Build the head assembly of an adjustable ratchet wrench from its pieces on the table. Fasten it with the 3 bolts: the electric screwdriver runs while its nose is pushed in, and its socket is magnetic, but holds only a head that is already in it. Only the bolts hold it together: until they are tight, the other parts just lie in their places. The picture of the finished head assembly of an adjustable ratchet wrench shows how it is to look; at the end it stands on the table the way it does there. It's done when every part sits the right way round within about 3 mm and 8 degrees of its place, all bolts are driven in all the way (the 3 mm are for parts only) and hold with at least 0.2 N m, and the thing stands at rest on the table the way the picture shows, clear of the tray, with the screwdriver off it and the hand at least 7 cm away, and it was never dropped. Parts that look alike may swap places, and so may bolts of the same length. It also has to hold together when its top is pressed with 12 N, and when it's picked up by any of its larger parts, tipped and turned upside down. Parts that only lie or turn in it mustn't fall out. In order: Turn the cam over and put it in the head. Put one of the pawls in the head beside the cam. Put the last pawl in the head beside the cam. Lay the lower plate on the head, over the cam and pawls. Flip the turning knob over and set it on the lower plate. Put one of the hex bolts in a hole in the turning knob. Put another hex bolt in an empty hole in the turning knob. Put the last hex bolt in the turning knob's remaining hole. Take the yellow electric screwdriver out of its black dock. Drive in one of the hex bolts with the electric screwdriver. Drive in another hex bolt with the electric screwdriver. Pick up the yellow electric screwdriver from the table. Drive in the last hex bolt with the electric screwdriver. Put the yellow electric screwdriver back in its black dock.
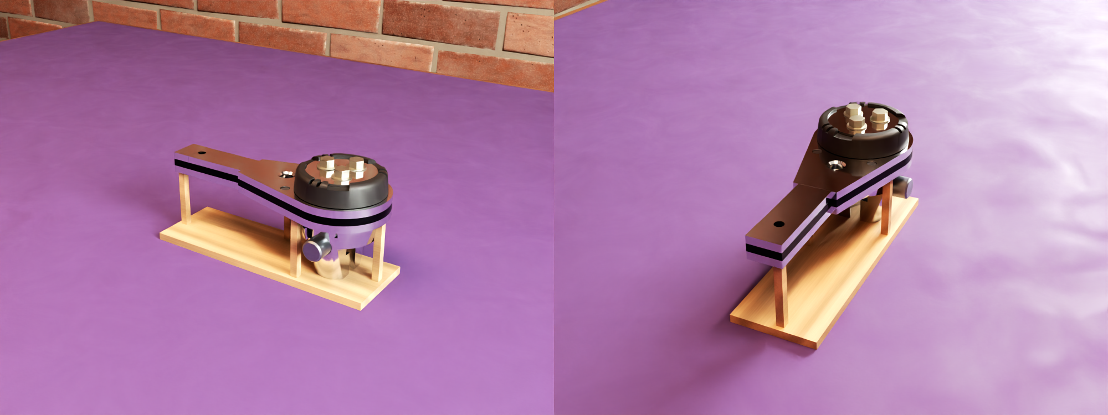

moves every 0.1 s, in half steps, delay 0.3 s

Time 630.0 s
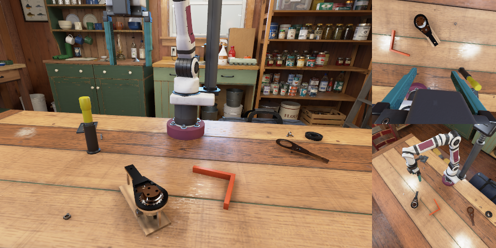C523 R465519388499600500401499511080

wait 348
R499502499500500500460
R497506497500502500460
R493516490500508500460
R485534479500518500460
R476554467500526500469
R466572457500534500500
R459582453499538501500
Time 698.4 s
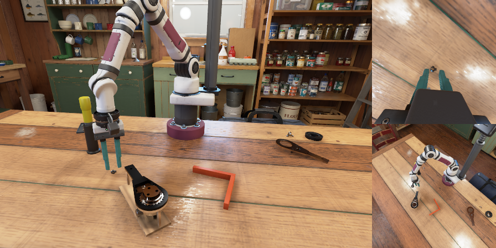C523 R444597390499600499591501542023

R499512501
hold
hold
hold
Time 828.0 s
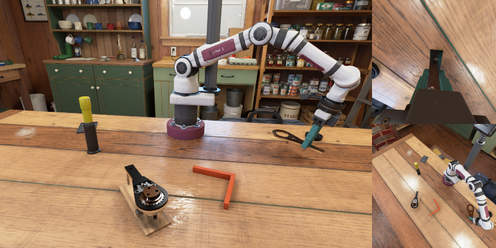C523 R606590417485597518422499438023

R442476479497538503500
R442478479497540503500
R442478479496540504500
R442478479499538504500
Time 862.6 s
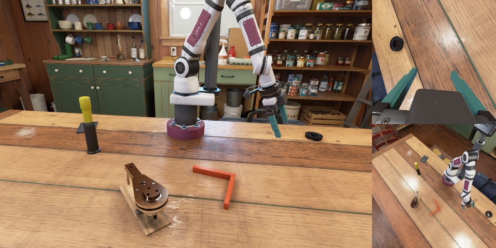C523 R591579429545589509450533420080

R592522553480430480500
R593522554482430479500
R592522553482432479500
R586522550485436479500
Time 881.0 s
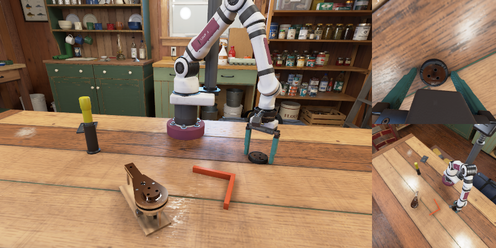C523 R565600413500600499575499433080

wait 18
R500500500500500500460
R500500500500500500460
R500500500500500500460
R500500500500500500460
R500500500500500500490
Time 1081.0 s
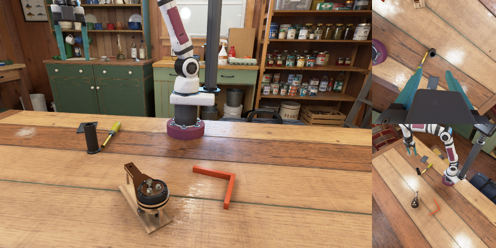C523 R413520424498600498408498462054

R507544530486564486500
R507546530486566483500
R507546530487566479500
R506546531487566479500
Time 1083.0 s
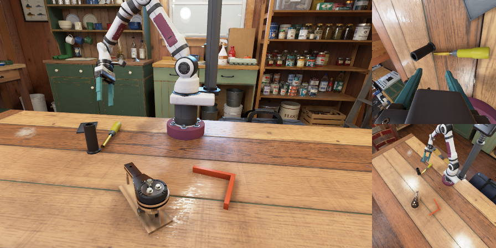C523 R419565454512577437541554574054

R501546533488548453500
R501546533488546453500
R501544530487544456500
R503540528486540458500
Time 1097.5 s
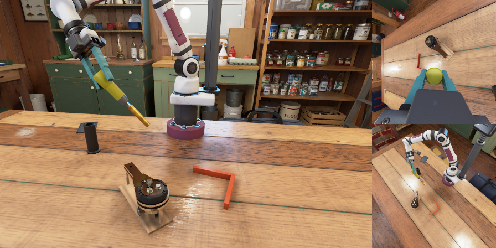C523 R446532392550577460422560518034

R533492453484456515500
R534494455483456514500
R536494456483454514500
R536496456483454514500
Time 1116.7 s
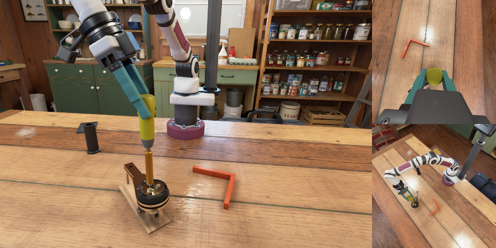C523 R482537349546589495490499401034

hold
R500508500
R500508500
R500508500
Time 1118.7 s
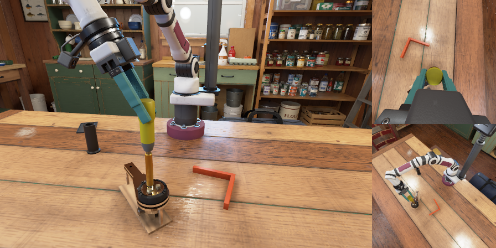C523 R482539349546589495490499401034

hold
R500510500
hold
hold
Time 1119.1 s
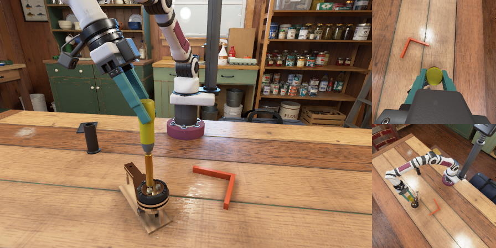C523 R482540349546589495490499400034

R500512500
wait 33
R500510500
R500506500
R500500500
R500492500
R500488500
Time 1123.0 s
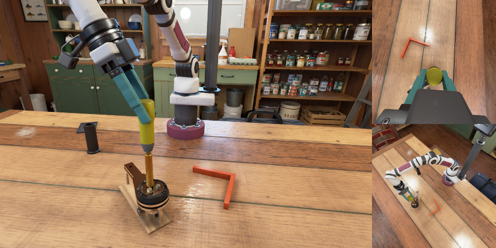C523 R482540349546589495490499401034

R500486500
R499484501
R497490500
hold
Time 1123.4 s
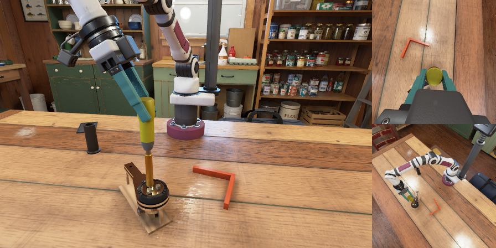C523 R482538349546589495490499401034

R500498500
hold
hold
hold
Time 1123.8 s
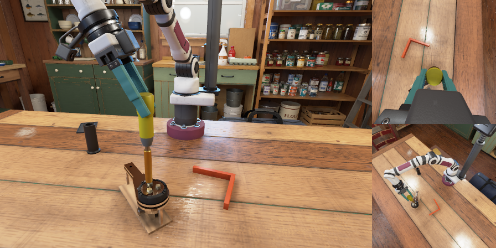C523 R482536349545589495490500401034

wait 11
R500494500
R500484500
R499476501
R496470504500502500500
R487470513500506500500
R472476531500512500500
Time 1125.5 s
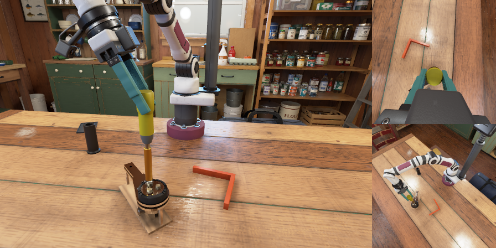C523 R482534349545589495490500401034

R454482551500520500500
R439484566501528499500
R429484576501532499500
R426486579501532501500
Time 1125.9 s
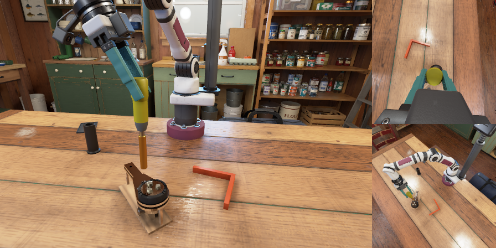C523 R478529354545589491483499401034

R426488579503532503500
R426488582503532500500
R426492582503534500500
R425498580503534500500
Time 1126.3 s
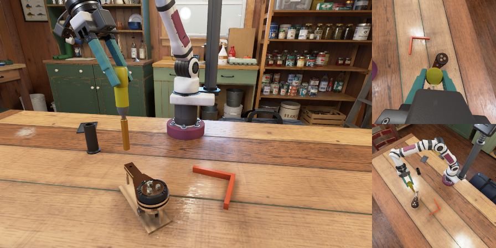C523 R465526368543588482463499407034

R423502579503532500500
R423504579503532500500
R422508580503534500500
R423512582503534500500
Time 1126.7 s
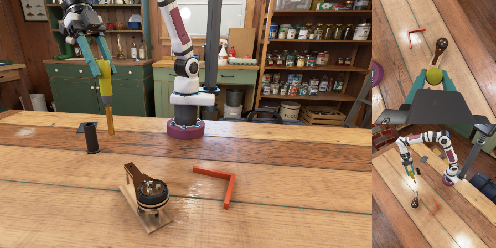C523 R450525385538588472441499419034

R423516582503534500500
R423518582503534503500
R426518576501532501500
R436516566503526500500
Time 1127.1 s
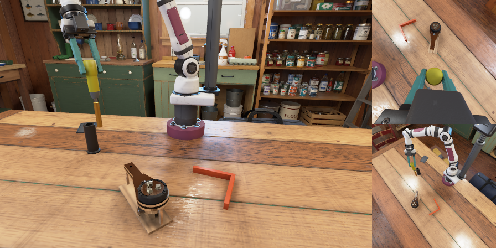C523 R432527404529588463422500438034

R453512549503520500500
R472508528501512501500
R487504513501506501500
hold
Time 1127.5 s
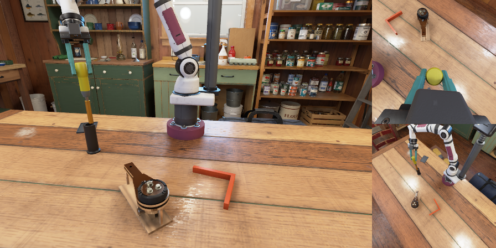C523 R417530419521589459410501456034

R499500501
hold
hold
hold
hold
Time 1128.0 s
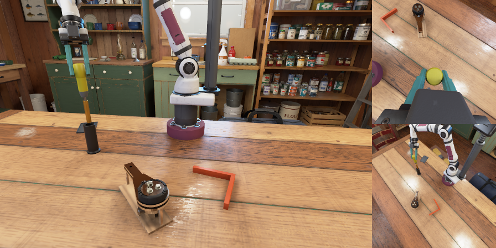C523 R415531422519589459408501460034

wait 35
R499500499
R499502499497500500500
R499510499
R500520500
R500534500
R500548500
R503558500
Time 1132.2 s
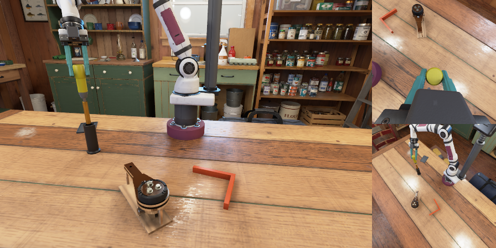C523 R415532421519588457409500460034

R500560500
R500558500
R500554500
R501546501
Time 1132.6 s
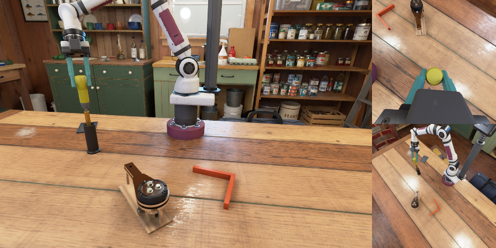C523 R415542421519588457409500460034

R500530503
R499518501
R500512500
R500508500
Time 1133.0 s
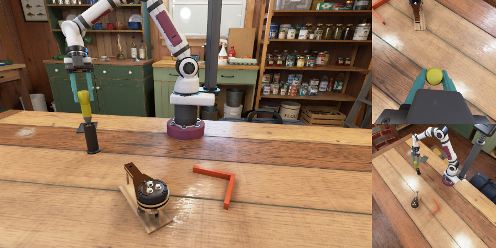C523 R415553421519588457409500459034

R500504500
R500502500
hold
hold
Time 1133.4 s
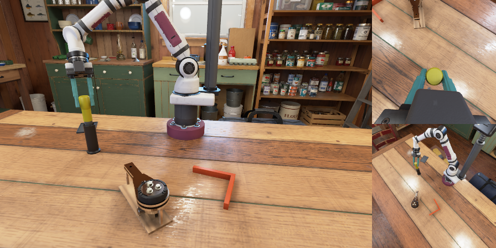C523 R415558421519588457409500459034

hold
hold
R500500500500500500520
hold
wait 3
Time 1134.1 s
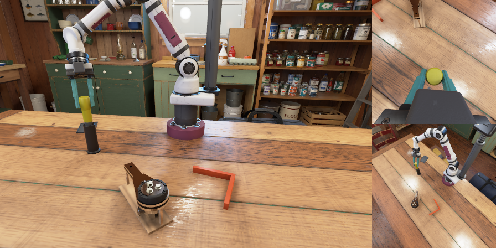C523 R415558421519589458409500460034

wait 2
R500496500
R500490500
R500478500
R500466500
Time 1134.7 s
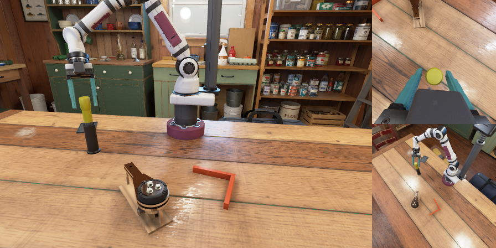C523 R415558421519589458409500459054

R500456500
R499452501
R499452501
R500454500
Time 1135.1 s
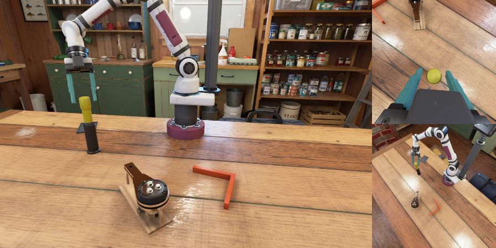C523 R415554421519589458409500460054

R501466499499500499500
R500480500
R500490500
hold
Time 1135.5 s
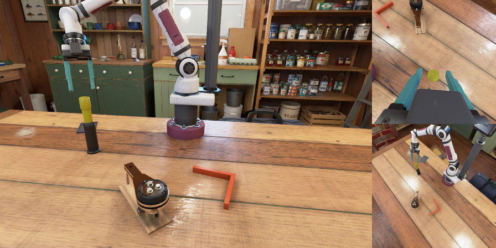C523 R415542421518589458408500460054

hold
hold
hold
hold
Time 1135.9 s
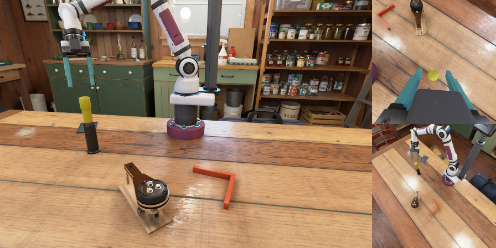C523 R415541421519588457408500460054

hold
hold
hold
hold
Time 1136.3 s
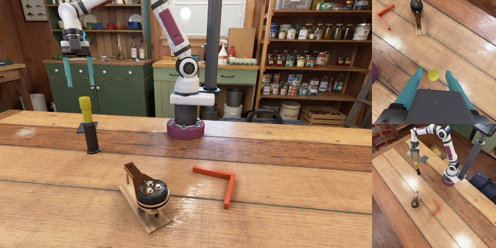C523 R415541421519588457408500460054

hold
hold
hold
hold
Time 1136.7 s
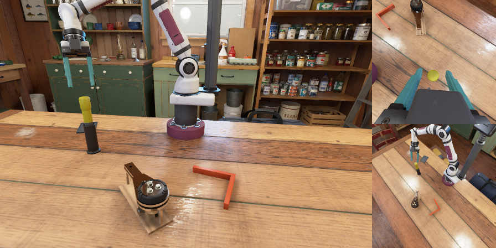C523 R415541421519588457408500460054

done
